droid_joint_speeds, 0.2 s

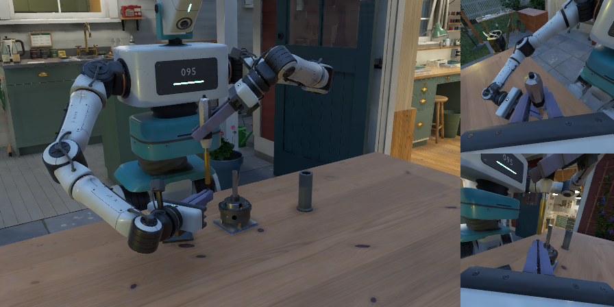R joints 54 34 -69 56 -31 100 -108, 410 -97 107, -53 85 -6, 85 53 0, 3. L joints 87 18 -74 83 -54 75 124, 395 -106 269, -39 -66 -64, -86 50 0, 30. Torso joints 306. Base. Camera 1305 -592 540, -81 51 -30, 54 84 -1

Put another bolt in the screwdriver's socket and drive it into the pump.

[0.00, 0.00, 0.00, 0.00, 0.00, 0.00, 0.00, 0.97, -0.03, 0.00, -0.02, 0.01, -0.02, -0.02, -0.02, 1.00, 0.000, 0.000, 0.000, 0.00]
